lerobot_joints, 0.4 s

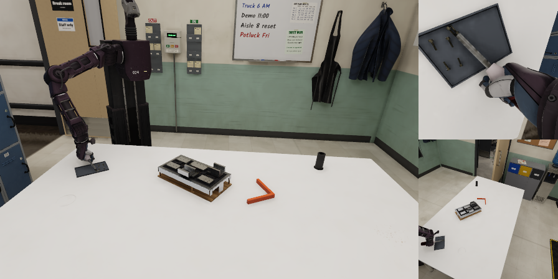R joints 57 72 -121 86 -86 39 -89, 243 -378 17, -27 67 -69, -3 -72 -69, 0, tips 30 53 86, 16 29 60, 5 28 61, -7 24 57, -17 23 56. Torso joints 771. Base. Camera 1539 -703 671, -68 61 -41, 66 75 2
{"j1.pos": 57.2, "j2.pos": 71.7, "j3.pos": -120.9, "j4.pos": 85.6, "j5.pos": -86.0, "j6.pos": 39.3, "j7.pos": -88.6, "grip.pos": 0, "thumb_x.pos": 30.3, "thumb_y.pos": 53.3, "thumb_z.pos": 86.1, "index_x.pos": 16.3, "index_y.pos": 29.0, "index_z.pos": 60.2, "middle_x.pos": 5.0, "middle_y.pos": 27.8, "middle_z.pos": 60.7, "ring_x.pos": -7.0, "ring_y.pos": 23.8, "ring_z.pos": 57.4, "little_x.pos": -17.5, "little_y.pos": 23.5, "little_z.pos": 56.3, "t1.pos": 771.1, "forward.pos": 0.0, "left.pos": 0.0, "turn_left.pos": 0.0}

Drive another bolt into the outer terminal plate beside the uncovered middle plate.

{"j1.pos": 56.5, "j2.pos": 71.4, "j3.pos": -120.0, "j4.pos": 84.2, "j5.pos": -82.7, "j6.pos": 39.1, "j7.pos": -91.6, "grip.pos": 0, "thumb_x.pos": 28.8, "thumb_y.pos": 55.1, "thumb_z.pos": 85.3, "index_x.pos": 17.4, "index_y.pos": 39.1, "index_z.pos": 46.4, "middle_x.pos": 4.6, "middle_y.pos": 36.8, "middle_z.pos": 45.7, "ring_x.pos": -8.3, "ring_y.pos": 35.9, "ring_z.pos": 45.6, "little_x.pos": -19.0, "little_y.pos": 34.5, "little_z.pos": 36.3, "t1.pos": 771.2, "forward.pos": 0.0, "left.pos": -0.1, "turn_left.pos": 0.0}
